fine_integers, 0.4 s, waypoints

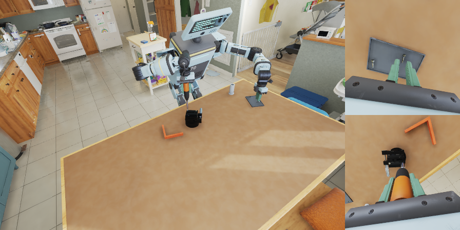R 447 -319 1031, 1 0 -100, -50 -86 0, 36. L 584 263 799, 0 0 -100, 92 -38 0, 17. Base. Camera 1274 -815 1617, -71 32 -63, 48 87 -11
44697,-31862,103078,-30303,8172,-93,3609,58398,26302,79856,-26106,-17458,-66,1708,0,0,0

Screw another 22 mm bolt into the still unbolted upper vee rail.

44632,-31899,102959,-30302,8174,-99,15,58361,26295,79877,-26108,-17459,-73,1708,0,13,0
